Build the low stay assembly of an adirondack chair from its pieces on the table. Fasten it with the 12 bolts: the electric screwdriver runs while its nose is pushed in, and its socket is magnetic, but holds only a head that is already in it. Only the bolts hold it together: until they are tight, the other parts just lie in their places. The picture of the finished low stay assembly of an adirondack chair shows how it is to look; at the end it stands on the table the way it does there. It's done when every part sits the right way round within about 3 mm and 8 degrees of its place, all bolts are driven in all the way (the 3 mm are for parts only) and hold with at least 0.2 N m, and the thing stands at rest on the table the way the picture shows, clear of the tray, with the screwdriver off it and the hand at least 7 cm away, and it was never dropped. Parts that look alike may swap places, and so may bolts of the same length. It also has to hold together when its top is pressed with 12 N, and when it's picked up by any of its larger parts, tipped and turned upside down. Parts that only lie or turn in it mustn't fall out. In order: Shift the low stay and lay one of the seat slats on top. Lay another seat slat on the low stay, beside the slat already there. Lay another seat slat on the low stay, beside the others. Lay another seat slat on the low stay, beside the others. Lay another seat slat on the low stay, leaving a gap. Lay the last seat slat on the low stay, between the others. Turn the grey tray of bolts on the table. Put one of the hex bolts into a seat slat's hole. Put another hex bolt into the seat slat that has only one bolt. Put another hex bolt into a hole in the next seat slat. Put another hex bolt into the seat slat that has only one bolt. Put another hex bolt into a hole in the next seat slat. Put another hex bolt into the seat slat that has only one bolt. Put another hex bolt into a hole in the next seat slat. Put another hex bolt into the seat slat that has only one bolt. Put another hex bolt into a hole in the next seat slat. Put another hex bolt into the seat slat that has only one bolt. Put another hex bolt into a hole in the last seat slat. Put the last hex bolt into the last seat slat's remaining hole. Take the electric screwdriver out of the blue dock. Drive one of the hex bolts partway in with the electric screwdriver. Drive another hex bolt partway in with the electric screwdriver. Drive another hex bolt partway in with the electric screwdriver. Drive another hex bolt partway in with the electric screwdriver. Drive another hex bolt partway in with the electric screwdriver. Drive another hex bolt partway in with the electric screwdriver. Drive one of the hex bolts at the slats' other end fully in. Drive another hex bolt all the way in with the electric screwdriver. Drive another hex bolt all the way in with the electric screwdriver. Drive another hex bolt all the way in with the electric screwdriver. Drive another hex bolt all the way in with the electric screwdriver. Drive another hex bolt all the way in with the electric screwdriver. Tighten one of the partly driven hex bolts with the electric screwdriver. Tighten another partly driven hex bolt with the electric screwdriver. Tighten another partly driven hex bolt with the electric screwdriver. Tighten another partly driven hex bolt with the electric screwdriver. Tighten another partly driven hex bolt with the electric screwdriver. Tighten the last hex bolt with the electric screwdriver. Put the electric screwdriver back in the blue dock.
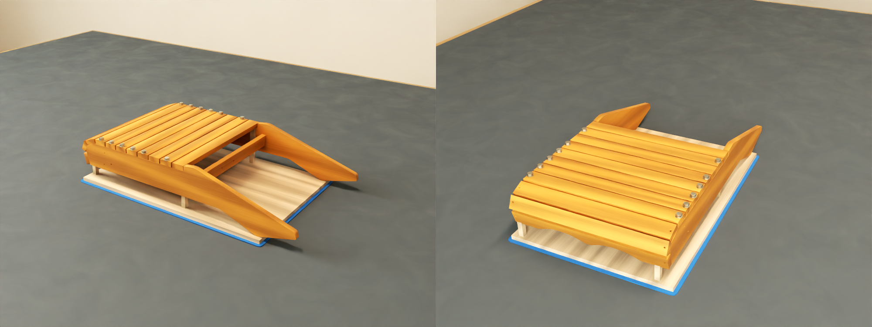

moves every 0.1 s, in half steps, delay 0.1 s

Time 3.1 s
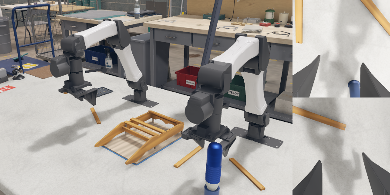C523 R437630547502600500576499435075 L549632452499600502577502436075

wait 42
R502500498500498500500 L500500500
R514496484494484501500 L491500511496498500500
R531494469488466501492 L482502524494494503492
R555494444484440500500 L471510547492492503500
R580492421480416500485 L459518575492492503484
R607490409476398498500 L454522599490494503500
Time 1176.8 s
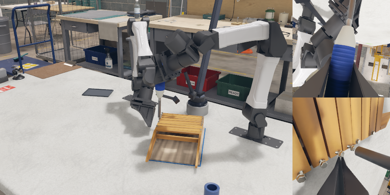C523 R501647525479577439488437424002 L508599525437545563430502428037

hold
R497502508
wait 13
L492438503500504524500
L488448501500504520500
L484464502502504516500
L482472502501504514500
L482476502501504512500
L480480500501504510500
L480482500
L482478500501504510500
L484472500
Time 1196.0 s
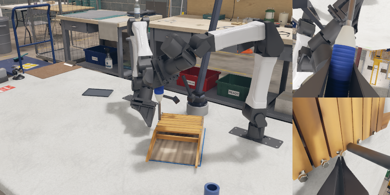C523 R501647525479577440488437424002 L507604525439548563430507428037

L517558490
hold
hold
L517560490497496474500
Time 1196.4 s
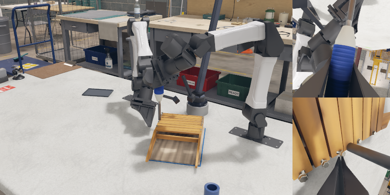C523 R501647525479577440488437424002 L507604525439548563431507428037

hold
hold
hold
L517558492
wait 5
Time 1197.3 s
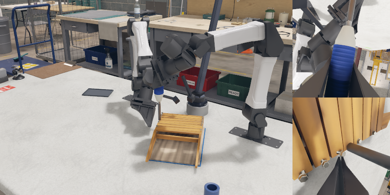C523 R501647525479577440488437423002 L507604525440548563431507428037

hold
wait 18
L514528495499496486500
L508490499498500500500
L500454504500502516500
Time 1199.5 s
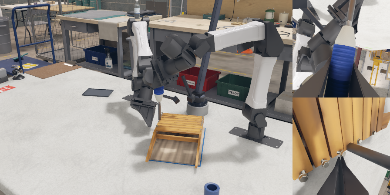C523 R501647525479577440488437423002 L507604525440548563431507428037

R497500506 L491422509499506530500
L487404511500508538500
L483392514500510542500
L483386514499510546500
L485384512
L489390511498510542500
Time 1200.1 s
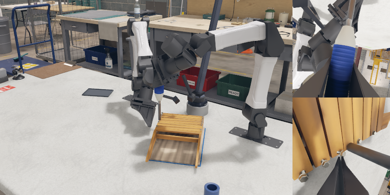C523 R501647525479577440488437423002 L507602525439547564430506429037

L495400509498508538500
L499408508497506534500
L505416508497506530500
L503422508497504528500
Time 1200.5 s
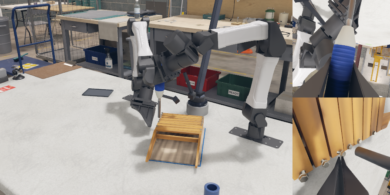C523 R501647525479577440488437423002 L508599525437545563430503428037

L503426508
R497502512 L498416518499508530500
R498502520 L493400533504514536500
R499504528 L492396539504516538500
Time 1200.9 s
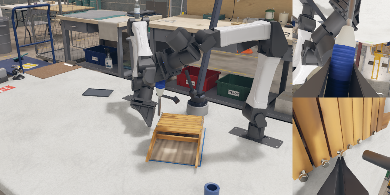C523 R501647525479577440488437423002 L509597526436544563430501429037

R502504536 L492396543504518538500
R501504534502502502500 L496430537503516528500
R501504528 L500476524499510512500
L504500516496508504500
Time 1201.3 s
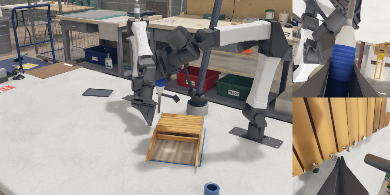C523 R501647528479576439488436424002 L509596529438543565428501431037

R498506518 L503506512
L501508512496506502500
hold
L495496509
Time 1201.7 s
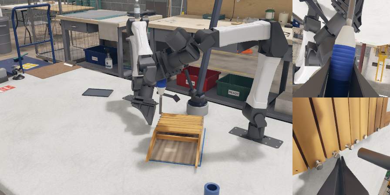C523 R502647529479577439488436424002 L510599530440545566427502432037

R497506512
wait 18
L491484507
L491470511500506516500
L489454513500508520500
L489450515498510522500
L487450515496512524500
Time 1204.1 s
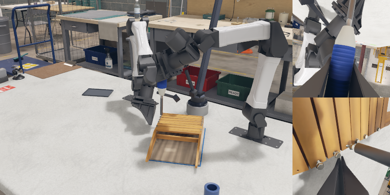C523 R502647529479577439488437424002 L510599530440546566427503432037

L487450515497512526500
hold
hold
hold
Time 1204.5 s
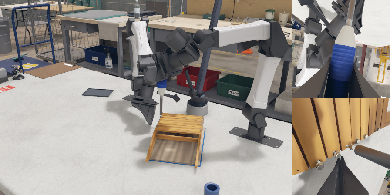C523 R502647529479577439488437424002 L510599531441546566426501433037

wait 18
L489452511502506520500
L491452509504504518500
hold
hold
L491450507502506520500
L488450505498508524500
hold
hold
hold
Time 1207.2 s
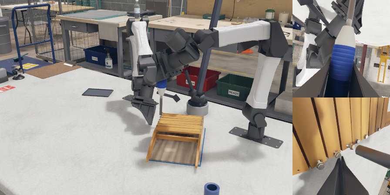C523 R502647529479577440488437424002 L510599530440546566426500433037

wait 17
L489452509
L487460507502506518500
L482468506501506514500
L482474504503504512500
L480480504503504510500
L480482504
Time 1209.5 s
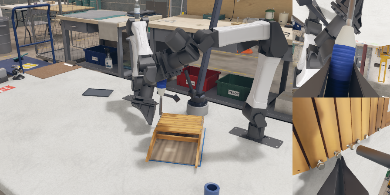C523 R502647529479577440488437424002 L510599530441546566426500433037

L482480504503504510500
L484476504
hold
hold
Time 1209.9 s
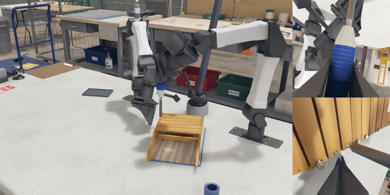C523 R502647529479577440488437424002 L509601530441547566426502433037

hold
hold
hold
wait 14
L486474505503504510500
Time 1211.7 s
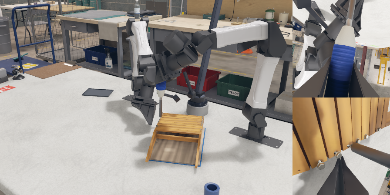C523 R502647529479577440488437423002 L509601530441547566426502433037

L491482507503504508500
L493484509505506506500
L493486515503508506500
L494484517
L494484517
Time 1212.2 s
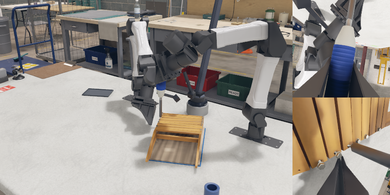C523 R502647529479577440488437423002 L509601530442547566425502433037

L494484517
L494484517503508506500
L494484519
hold
hold
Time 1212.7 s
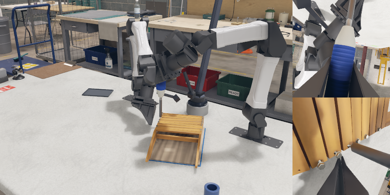C523 R502647529479577440488437423002 L509601531442547566425502433037

hold
L493484515
L493484509505504506500
L492484505
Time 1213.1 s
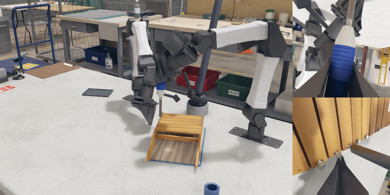C523 R502647529479577440488437423002 L509601531442547567425501434037

L492484505504502504500
hold
hold
hold
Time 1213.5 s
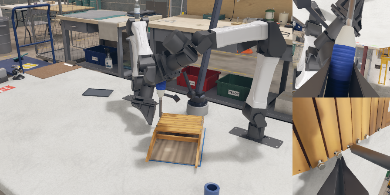C523 R502647529479577440488437423002 L509601531442547566425501434037

hold
hold
hold
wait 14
L495486507
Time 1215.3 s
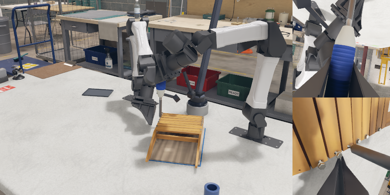C523 R502647529479577440488437423002 L509601531442547566425501434037

hold
L495488507504502502500
L495488507506502501500
L497488506
hold
L497488508
L497488510508502499500
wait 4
L495488507506502501500
L495486507504502504500
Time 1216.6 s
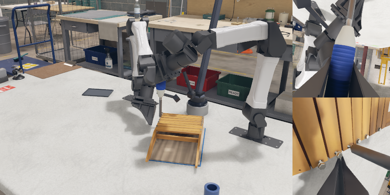C523 R502647529479577440488437423002 L509601531442547566425501434037

hold
hold
hold
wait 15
L495486507
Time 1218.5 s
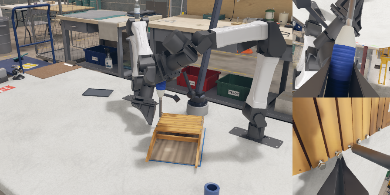C523 R502647529479577440488437423002 L509601531442547566425501434037

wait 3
L495488507504504504500
hold
L495488509506502501500
hold
hold
L497486508
L497486508508502499500
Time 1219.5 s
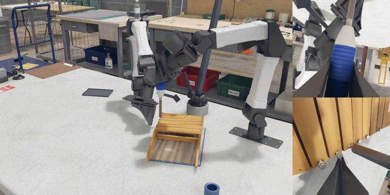C523 R502647529479577440488437423002 L509601531442547566425501434037

hold
L499488510
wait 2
L497488508
L497488506506502501500
L495488507504502504500
hold
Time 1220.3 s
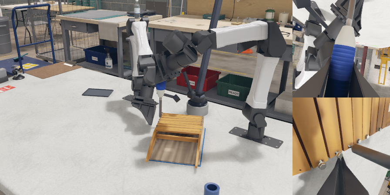C523 R502647529479577440488437423002 L509601531442547566425502433037

hold
hold
hold
hold
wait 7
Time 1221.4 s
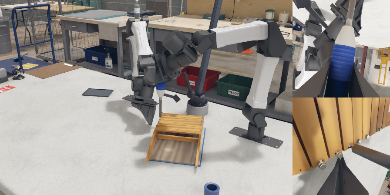C523 R502647530479577440488437423002 L509601531442547566425501434037

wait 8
L497470506503504510500
L499440506502504522500
L499424506501506528500
L499422508
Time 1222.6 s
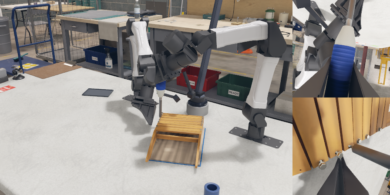C523 R502647530479577440489437423002 L509601531442547566425501433037

L501422512
L500426518503506526500
L500430518504506524500
L498434516504506522500
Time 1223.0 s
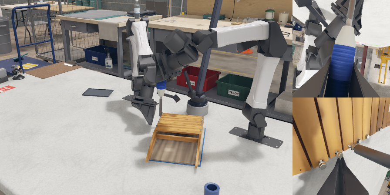C523 R502647530479577440489437423002 L510600531441546566425500434037

L495438515502508524500
L493438513499510526500
L493438513497510528500
hold
hold
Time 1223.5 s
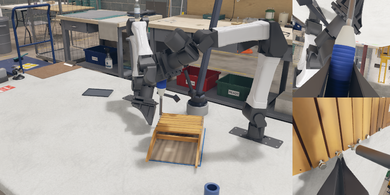C523 R502647530479577440489437423002 L510599531441546566425500434037

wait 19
L493440513
L489452509500508520500
L482464506502506516500
L482470504503504514500
L480474504503504512500
L480478504503504510500
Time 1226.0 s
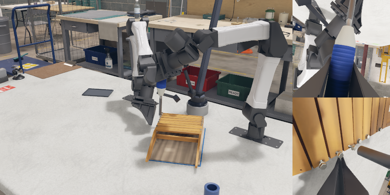C523 R502647530479577440489437423002 L510599531441546566425499434037

L482480504503504510500
hold
hold
L484472506501504512500
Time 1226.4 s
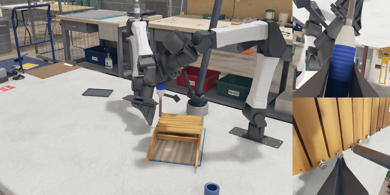C523 R502647530479577440489437423002 L509601531442547566425501434037

hold
hold
hold
hold
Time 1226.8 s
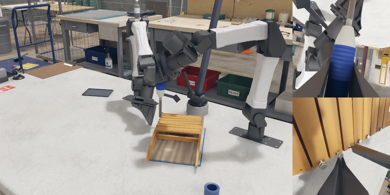C523 R502647530479577440489437423002 L509601531442547566425501434037

hold
hold
hold
hold
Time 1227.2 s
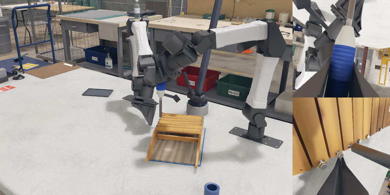C523 R502647530479577440489437423002 L509601531442547567425501434037

hold
hold
hold
hold
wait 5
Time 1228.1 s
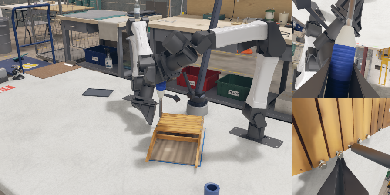C523 R502647530479577440489437423002 L509601531442547567425501434037

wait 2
L488472505503504512500
L491482507503504506500
L493484511504504504500
L494484517
L494484519504504504500
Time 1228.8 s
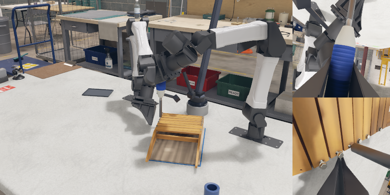C523 R502647530479577440489437423002 L509601531443548567425502434037

L494484517504504504500
hold
hold
L496484517506504503500
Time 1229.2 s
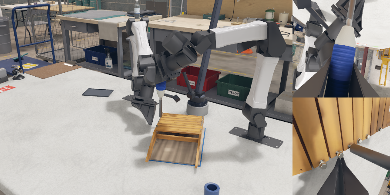C523 R502647530479577440489437423002 L509602531443548567425502434037

hold
hold
hold
L495484513
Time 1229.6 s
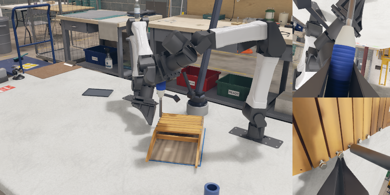C523 R502647530479577440489437423002 L509602531443548567425502434037

L495484509504504504500
L495484507
hold
hold
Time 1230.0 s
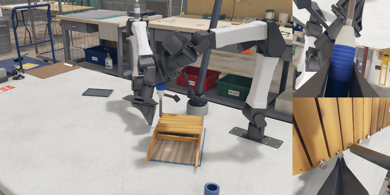C523 R502647530479577440489437423002 L509602531443548567425502434037

L495484507505504506500
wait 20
L499492506502502502500
L506508501501500494500
L510522499499498488500
L510536497500498482500
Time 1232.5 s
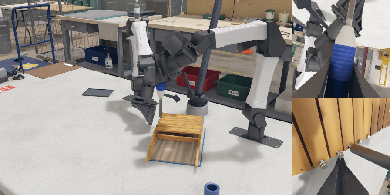C523 R502647530479577440489437423002 L509602531443548567425502434037

L510546497500496478500
L512552495500496476500
L514556495499496474500
L516558494499496472500
